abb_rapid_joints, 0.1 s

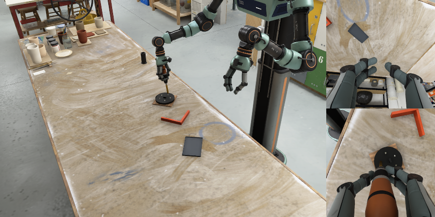R joints 16 20 62 38 -83 -37, 489 -332 134, 1 32 -95, 91 39 14, 22, tips 0 -21 146, 12 18 146, -12 19 146. L joints 11 31 120 26 -107 -67, 501 359 406, 36 10 -93, -18 98 4, 17, tips 0 18 146, 12 -16 146, -12 -16 146. Torso joints 932. Base. Camera 1248 1256 1108, -34 -75 -57, -89 45 -6
T_ROB_R: MoveAbsJ [16.4,20.0,62.0,38.2,-82.9,-36.7], vmax, fine, tool0;
T_ROB_R: g_MoveTo 21.9;
T_ROB_R: Set_thumb [0.0,-20.5,145.7];
T_ROB_R: Set_index [11.5,18.4,145.9];
T_ROB_R: Set_middle [-11.5,18.6,146.4];
T_ROB_L: MoveAbsJ [11.4,31.0,119.9,26.0,-107.3,-67.2], vmax, fine, tool0;
T_ROB_L: g_MoveTo 17.0;
T_ROB_L: Set_thumb [0.0,18.1,145.9];
T_ROB_L: Set_index [11.5,-16.0,146.2];
T_ROB_L: Set_middle [-11.5,-16.1,146.4];
Set_torso [931.9];
Set_base [0.0,0.0,0.0];

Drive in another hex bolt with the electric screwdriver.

T_ROB_R: MoveAbsJ [15.5,17.6,67.3,31.0,-85.3,-32.6], vmax, fine, tool0;
T_ROB_R: g_MoveTo 7.3;
T_ROB_R: Set_thumb [0.0,5.5,134.5];
T_ROB_R: Set_index [11.5,-0.2,138.3];
T_ROB_R: Set_middle [-11.5,-3.3,136.7];
T_ROB_L: MoveAbsJ [11.4,31.0,119.8,26.0,-107.3,-67.3], vmax, fine, tool0;
T_ROB_L: g_MoveTo 17.1;
T_ROB_L: Set_thumb [0.0,17.8,145.8];
T_ROB_L: Set_index [11.5,-15.2,146.1];
T_ROB_L: Set_middle [-11.5,-16.2,146.3];
